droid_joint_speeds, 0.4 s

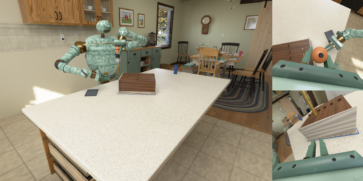R joints 68 43 -75 95 -58 46 -74, 512 -36 861, 1 95 -31, 96 -10 -27, 14. L joints 111 32 -71 105 117 -98 56, 546 47 1081, 37 -39 -85, -75 -66 -3, 35. Torso joints 228. Base. Camera 1854 -268 1240, -88 33 -35, 35 94 0

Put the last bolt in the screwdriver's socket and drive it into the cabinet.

[0.81, 0.05, -0.77, 0.07, -0.54, 0.07, 2.12, 0.87, 0.05, 0.17, -0.11, -0.31, -0.25, -0.07, 0.19, 1.00, 0.000, 0.000, 0.000, 0.000]
